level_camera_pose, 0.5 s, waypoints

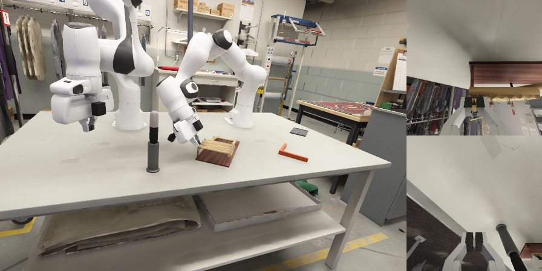R -328 235 642, 0 100 1, 28 -1 96, 3. L 8 333 838, 56 81 -17, 30 0 96, 6. Camera 406, 3 33 94, 100 -10 0
R418559410500600501528499596003 L502583460556581483530500596006

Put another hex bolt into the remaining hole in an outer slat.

R418559410500600501528499596006 L502583460556581483529500596021
